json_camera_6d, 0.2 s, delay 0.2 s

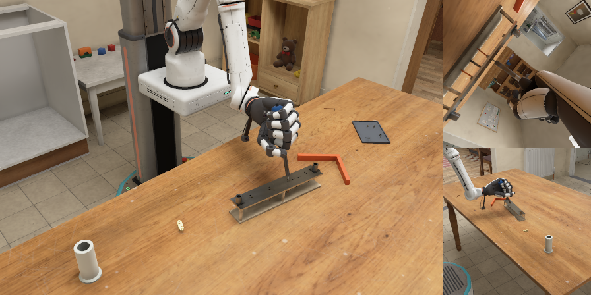R 124 -1 982, -29 47 -84, 96 10 -27, 0, tips 49 91 145, 29 58 91, 8 55 93, -13 49 87, -30 47 84. Base. Camera 717, 1 -84 -55
{"arm": {"position": [0.124, -0.001, 0.982], "rotation": [0.042, 0.878, 0.477, 0.957, 0.102, -0.272], "gripper": 0.000, "thumb": [0.049, 0.091, 0.145], "index": [0.029, 0.058, 0.091], "middle": [0.008, 0.055, 0.093], "ring": [-0.013, 0.049, 0.087], "little": [-0.030, 0.047, 0.084]}, "base": [0.000, 0.000, 0.000]}

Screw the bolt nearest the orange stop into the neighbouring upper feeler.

{"arm": {"position": [0.124, 0.001, 0.983], "rotation": [0.045, 0.875, 0.482, 0.956, 0.102, -0.274], "gripper": 0.000, "thumb": [0.049, 0.092, 0.145], "index": [0.029, 0.066, 0.084], "middle": [0.008, 0.065, 0.084], "ring": [-0.015, 0.057, 0.078], "little": [-0.032, 0.057, 0.067]}, "base": [0.000, 0.000, 0.000]}
